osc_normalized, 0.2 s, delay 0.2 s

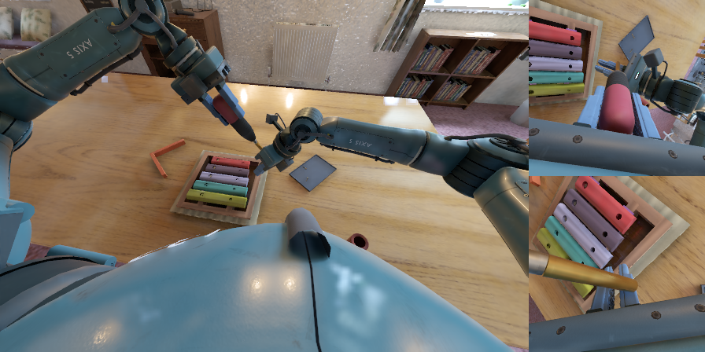R 431 86 79, 0 51 -86, 80 -52 -30, 8. L 440 150 254, 1 -54 -84, 0 -84 54, 35. Base. Camera 103 13 495, 59 11 -80, 18 -98 0

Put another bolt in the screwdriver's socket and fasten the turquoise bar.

[0.043, -0.175, -0.040, -0.163, 0.131, -0.350, 0.83, 0.001, 0.005, 0.005, -0.013, 0.007, -0.001, 1.00, 0.000, 0.000, 0.000]
